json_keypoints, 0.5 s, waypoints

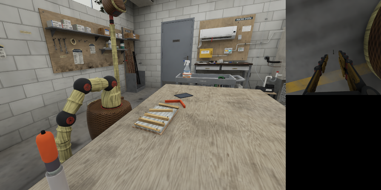R -56 -419 90, 0 0 -100, 25 97 0, 40. Base. Camera 712 -817 1141, -41 86 -29, 91 42 -3
{"arm": {"points": [-55.7, -419.5, 209.8, -63.0, -448.1, 89.7, -48.2, -390.3, 89.8]}, "base": [0.0, 0.0, 0.000]}

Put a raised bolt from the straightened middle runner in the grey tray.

{"arm": {"points": [-53.7, -419.7, 198.5, -58.6, -438.7, 78.5, -48.8, -400.3, 78.6]}}
